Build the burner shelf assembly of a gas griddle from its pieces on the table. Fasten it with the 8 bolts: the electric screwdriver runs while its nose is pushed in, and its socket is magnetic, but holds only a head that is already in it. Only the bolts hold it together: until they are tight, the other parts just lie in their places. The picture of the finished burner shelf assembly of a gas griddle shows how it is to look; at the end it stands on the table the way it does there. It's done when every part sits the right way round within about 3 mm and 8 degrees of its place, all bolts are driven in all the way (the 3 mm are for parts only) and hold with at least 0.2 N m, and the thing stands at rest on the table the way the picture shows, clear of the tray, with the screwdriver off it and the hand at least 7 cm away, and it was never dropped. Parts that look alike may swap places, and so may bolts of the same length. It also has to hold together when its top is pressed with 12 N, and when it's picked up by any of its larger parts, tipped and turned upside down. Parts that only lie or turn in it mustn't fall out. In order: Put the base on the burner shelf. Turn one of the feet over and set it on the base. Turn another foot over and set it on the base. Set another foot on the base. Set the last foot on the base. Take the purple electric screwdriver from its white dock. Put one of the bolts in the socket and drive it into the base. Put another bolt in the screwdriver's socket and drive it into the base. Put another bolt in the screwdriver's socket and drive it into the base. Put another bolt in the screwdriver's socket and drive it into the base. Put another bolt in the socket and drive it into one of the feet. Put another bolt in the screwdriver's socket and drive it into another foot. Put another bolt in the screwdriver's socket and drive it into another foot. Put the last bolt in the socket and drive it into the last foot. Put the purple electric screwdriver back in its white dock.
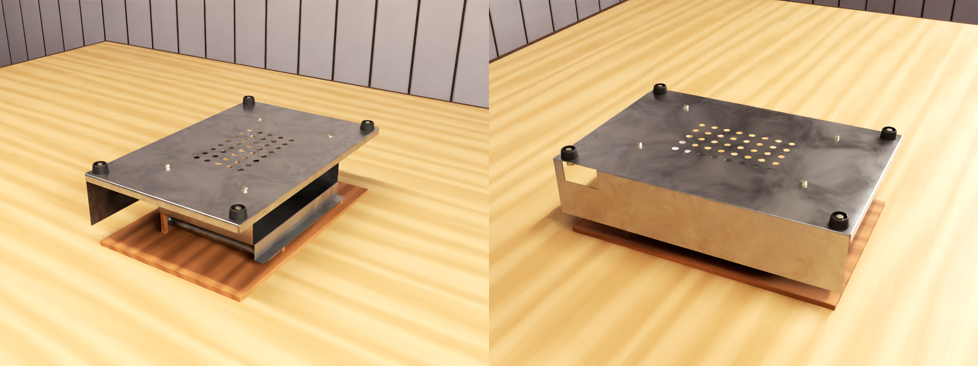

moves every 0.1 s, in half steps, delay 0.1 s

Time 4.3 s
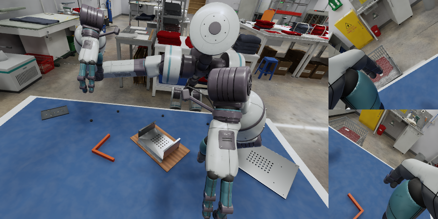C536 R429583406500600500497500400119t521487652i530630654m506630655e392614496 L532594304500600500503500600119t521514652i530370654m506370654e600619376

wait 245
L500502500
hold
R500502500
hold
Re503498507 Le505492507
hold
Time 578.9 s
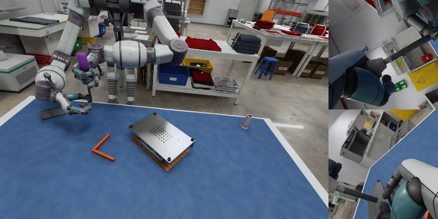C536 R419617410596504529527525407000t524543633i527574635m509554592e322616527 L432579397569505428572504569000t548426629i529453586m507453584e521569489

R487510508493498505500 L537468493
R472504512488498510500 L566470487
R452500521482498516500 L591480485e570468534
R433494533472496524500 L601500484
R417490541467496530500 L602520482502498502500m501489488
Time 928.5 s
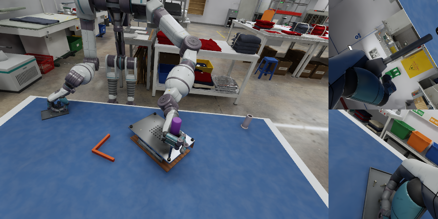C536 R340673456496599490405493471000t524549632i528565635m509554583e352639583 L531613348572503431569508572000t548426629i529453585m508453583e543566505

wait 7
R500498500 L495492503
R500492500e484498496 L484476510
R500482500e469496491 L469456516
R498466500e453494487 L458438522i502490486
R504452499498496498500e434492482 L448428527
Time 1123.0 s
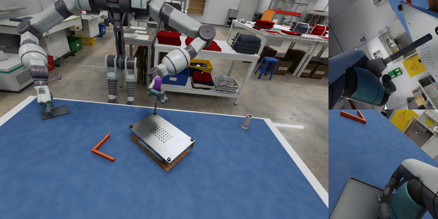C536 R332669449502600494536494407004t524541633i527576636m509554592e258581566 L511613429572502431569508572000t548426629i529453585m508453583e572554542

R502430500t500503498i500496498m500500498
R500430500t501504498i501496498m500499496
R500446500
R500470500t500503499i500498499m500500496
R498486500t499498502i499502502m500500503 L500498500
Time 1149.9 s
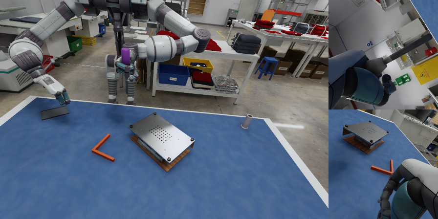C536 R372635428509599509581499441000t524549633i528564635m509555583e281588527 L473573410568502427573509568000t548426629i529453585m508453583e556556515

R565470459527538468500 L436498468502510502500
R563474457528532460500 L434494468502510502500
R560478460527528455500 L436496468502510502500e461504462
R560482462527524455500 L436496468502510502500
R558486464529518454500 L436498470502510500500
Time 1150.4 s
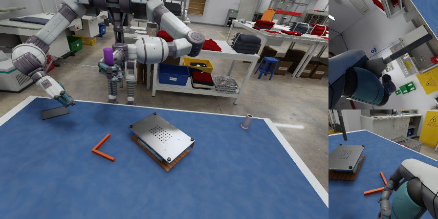C536 R392625417545585527553499415000t524549633i528564635m509555583e294594520 L455573400562501421578509562000t548426629i529453585m508453583e546559504

R554492465530512450500 L440502471502508500500
R549500469528506449500 L443508474502506502500e460508468
R547502468526500447500 L449510476502506502500
R547504470526498447500 L458514482
R546504472524498449500 L468518485
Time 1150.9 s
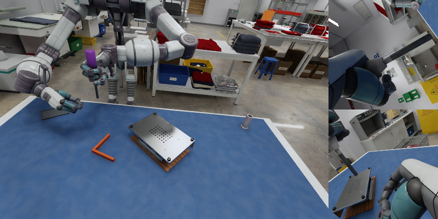C536 R407622409578549540546501411000t524549633i528564635m509555583e313604516 L439574393557501418582509557000t548426629i529453585m508453583e534562495

R546504474523498453500 L475518488
R542504478520498458500 L477516491
R533502483517498466500 L483512493
R522502489511500477500 L486508496
R511500496506500489500
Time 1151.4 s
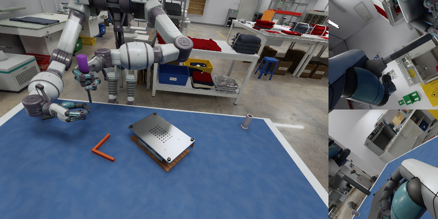C536 R418621403588509548548500412000t524549633i528564635m509555583e336607510 L433578389557501418582509557000t548426629i529453585m508453583e528565492

R504500501 L498500502
hold
hold
hold
hold
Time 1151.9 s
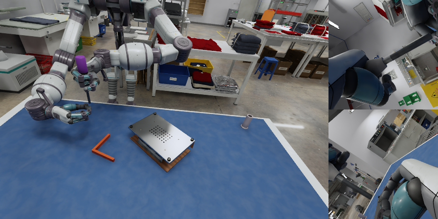C536 R420621402588500548548500412000t524549633i528564635m509555583e339607509 L431579389556502417582509556000t548426629i529453585m508453583e527566492

hold
Ri500498499
hold
L500498500
hold
Li501490486
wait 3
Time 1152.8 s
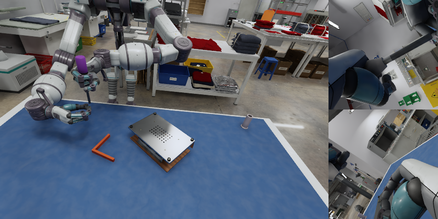C536 R420621402588500548548500412000t524549633i528564635m509555583e339607509 L431579389556502417582509556000t548426629i529453585m508453583e527566492

hold
hold
hold
hold
hold
hold
hold
hold
Li502490487
hold
hold
hold
hold
hold
hold
hold
Lm500490490
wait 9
Rt500503498
hold
hold
Lm500490489
Rt501503498
hold
hold
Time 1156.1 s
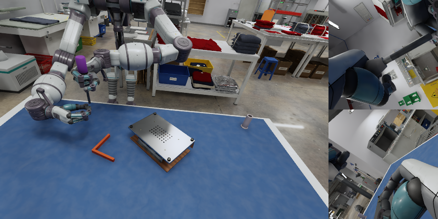C536 R420621402588500548548500412000t524549633i528564635m509555583e339607509 L431579389556502417582509556000t548426629i529453585m508453583e527566492

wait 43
Ri500499499
hold
hold
hold
hold
hold
hold
hold
Li501490486
hold
hold
hold
Lm501490490
hold
hold
hold
Rt500503498
hold
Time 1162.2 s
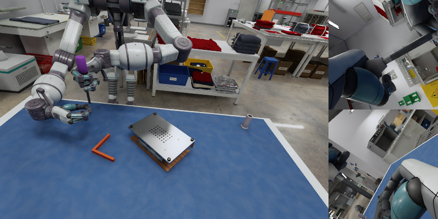C536 R420621402588500548548500412000t524549633i528565635m509555583e339607509 L431579389556502417582509556000t548426629i529453585m508453583e527566492

hold
Li502490487m500490489
hold
R500500502502502500500
R500500502506506503500 L502500502502494502500
R497500504509510505500 L503500507502486502500e481504489
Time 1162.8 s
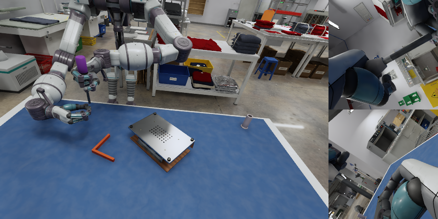C536 R420621402588500547547501412000t524549633i528565635m509555583e339608509 L432579389557502418582509557000t548426629i529453585m508453583e527566492

R495500503513516508500e462520537 L503500510500478500500
R495500505517522509500 L503500510500474500500
R495500507519526509500 L504504513502470502500
R497498508519524511500 L504504513502472502500
R497498506515520508500 L505504507500482500500
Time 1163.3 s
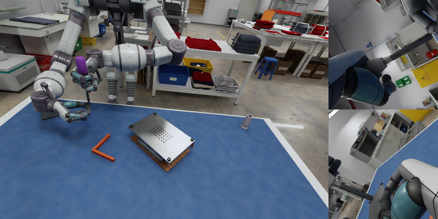C536 R419621403595502531531517406000t524549633i528565635m509555583e329613519 L434580392572502431569509572000t548426629i529453585m508453583e519569488

R499498504509514505500 L502506502500492500500
hold
hold
hold
hold
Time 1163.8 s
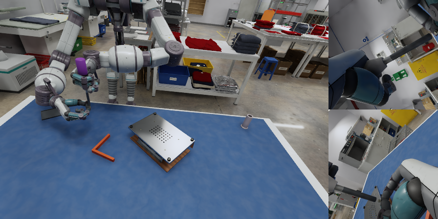C536 R419621403597504524522523405000t524549633i528565635m509555583e323614523 L434581392576501435565509576000t548426629i529453585m508453583e516571487

hold
hold
hold
hold
hold
hold
hold
hold
hold
Lm500490490
hold
hold
hold
hold
hold
hold
hold
hold
hold
hold
hold
hold
hold
hold
hold
hold
Lm499490489
hold
Lm500490489
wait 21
Lm501490489
hold
hold
hold
hold
hold
hold
hold
R500498500 Lm500490490
R500494500
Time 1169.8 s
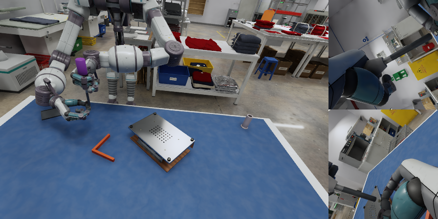C536 R419621403597504524523523405000t524549633i528565635m509555583e324614523 L434581393576501435565509576000t548426629i529453585m508453583e515571487

R500490500
hold
R500496500
R500496500
Li501490486
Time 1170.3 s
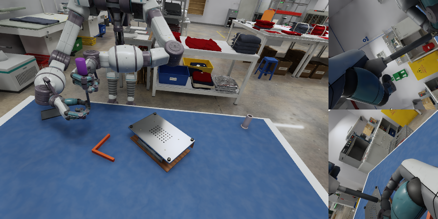C536 R419619403597504524522523405000t524549633i528565635m509555583e323614523 L434581393576501435565509576000t548426629i529453585m508453583e515571487

R502498500
R502498502
hold
R500498502
R498500502 Lm500490489
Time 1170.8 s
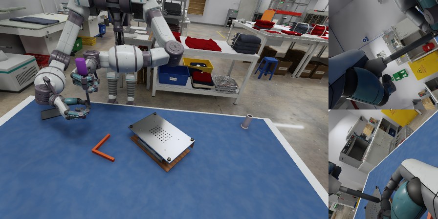C536 R419619403597504524522523405000t524549633i528565635m509555583e323614523 L434581393576501435565509576000t548426629i529453585m508453583e515571487

hold
R498498500
hold
R500498498
hold
R502498500
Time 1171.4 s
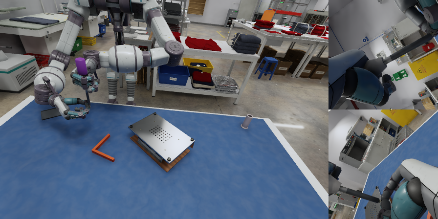C536 R419619403597504524522523405000t524549633i528565635m509555583e323614523 L434581393576501435565509576000t548426629i529453585m508453583e515571487

R502498502 Li502490487
hold
R500500502
R500500502
hold
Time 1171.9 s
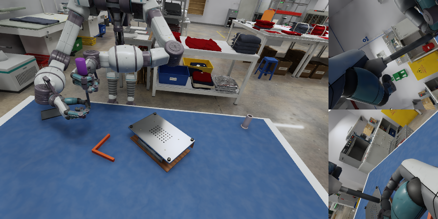C536 R419618403597504524522523405000t523549632i528565635m509555583e323614523 L434581393576501435565509576000t548426629i529453585m508453583e515571487

R500498500
hold
R500496500
hold
hold
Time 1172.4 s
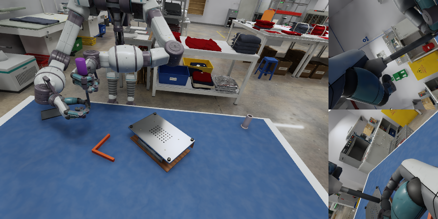C536 R419618403597504524523523405000t524549633i528565635m509555583e323614523 L434581393576501435565509576000t548426629i529453585m508453583e516571487

R500500500
R500502500
hold
hold
Lm500490490
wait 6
Rt501503498
hold
hold
hold
